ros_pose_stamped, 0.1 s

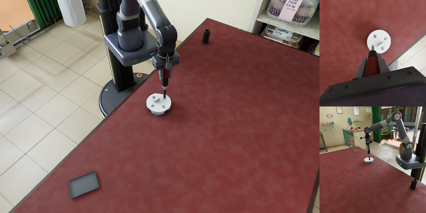R 545 -67 199, 0 0 -100, -17 -98 0, 31. Base. Camera 1190 -524 966, -52 34 -78, 55 84 0
pose: {position: {x: 0.5452, y: -0.0671, z: 0.1987}, orientation: {x: 0.996, y: -0.087, z: -0.001, w: 0.001}}
gripper: {position: 0.0305}
base: {forward: 0.0000, left: 0.0000, turn_left: 0.000}

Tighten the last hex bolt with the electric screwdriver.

pose: {position: {x: 0.5455, y: -0.0677, z: 0.1960}, orientation: {x: 0.996, y: -0.087, z: -0.002, w: 0.001}}
gripper: {position: 0.0000}
base: {forward: -0.0001, left: 0.0001, turn_left: 0.000}
